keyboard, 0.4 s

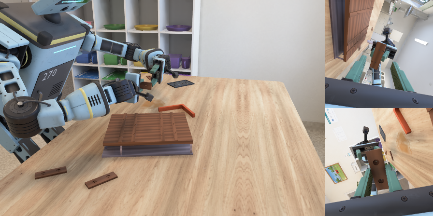R -94 347 1104, 24 19 95, -12 98 -17, 29. L -48 344 1196, -26 10 -96, 12 -98 -13, 54. Base. Camera 1286, 0 38 93, 100 1 0

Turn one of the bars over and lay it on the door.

R> a17 f35 s25 k31 q4 x10 L> a17 f22 w92 i17 l4
